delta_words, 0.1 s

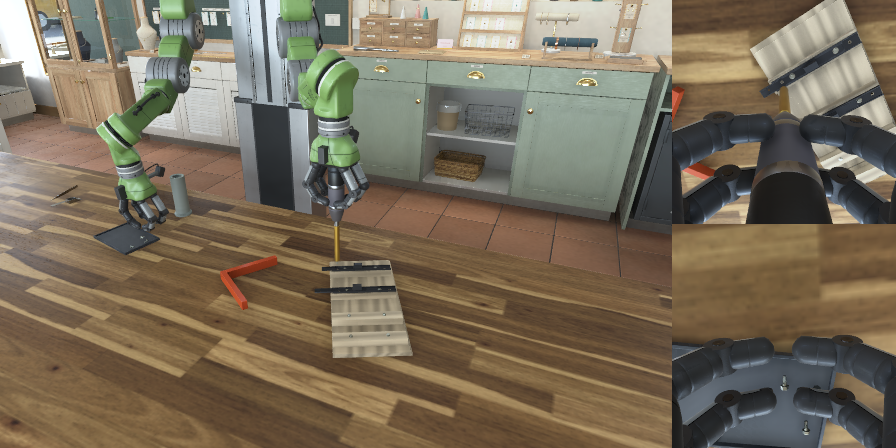R -490 563 1096, 5 100 8, 87 0 -50, 10, tips 18 -13 131, 18 13 131, -18 13 131, -18 -13 131. L -6 411 884, 1 100 -1, 86 -1 -51, 13, tips 18 16 129, 18 -13 129, -18 -12 129, -18 14 129. Base. Camera 589, -1 46 89, 100 1 0

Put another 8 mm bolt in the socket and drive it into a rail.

R right 0 open 1t500500500i500500500m500500500r500500500 L right 0 close 13t500499500i499504498m499503498r499494497 B500500500
